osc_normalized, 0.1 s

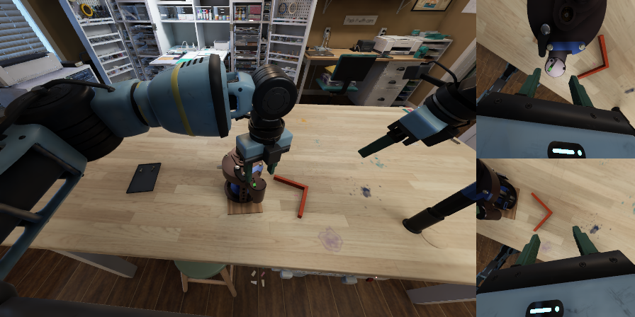R 522 -297 272, 31 22 -93, 57 -82 0, 64. L 477 -29 203, 0 -1 -100, 47 -88 1, 55. Base. Head 4 45. Camera 208 6 517, 71 5 -70, 8 -100 0

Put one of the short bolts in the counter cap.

[0.000, 0.000, 0.000, 0.000, 0.000, 0.000, -0.17, -0.002, -0.004, 0.028, 0.000, 0.000, 0.000, -0.01, 0.000, 0.000, 0.000, 0.000, 0.000]
